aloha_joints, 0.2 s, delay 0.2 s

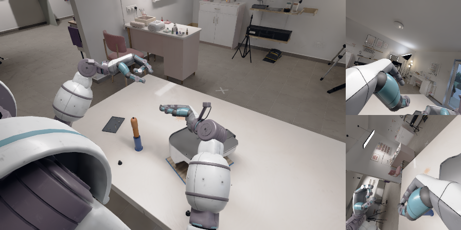R joints 22 24 -13 115 85 -63 64, 560 -4 357, -29 96 2, 87 27 -41, 0, tips 22 44 153, 24 73 155, 9 55 81. L joints 22 21 6 124 71 -61 25, 604 137 459, 18 -88 -44, -90 4 -43, 20, tips 21 -30 153, 22 -86 155, 8 -54 93. Torso joints 560. Base. Camera 16 -441 884, 63 46 -63, 58 -81 -1
[0.387, 0.373, 0.104, 2.173, 1.235, -1.071, 0.432, 0.17, 0.021, -0.030, 0.153, 0.022, -0.086, 0.155, 0.008, -0.054, 0.093, 0.382, 0.422, -0.231, 2.006, 1.479, -1.100, 1.111, 0.00, 0.022, 0.044, 0.153, 0.024, 0.073, 0.155, 0.009, 0.055, 0.081, 0.560, 0.000, 0.000, 0.000]

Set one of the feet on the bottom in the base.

[0.332, 0.274, 0.058, 2.164, 1.245, -0.979, 0.368, 0.17, 0.021, -0.030, 0.153, 0.022, -0.086, 0.155, 0.008, -0.055, 0.093, 0.426, 0.314, -0.229, 1.958, 1.491, -1.035, 1.355, 0.00, 0.023, 0.049, 0.152, 0.024, 0.069, 0.153, 0.009, 0.055, 0.081, 0.561, 0.000, 0.000, 0.000]
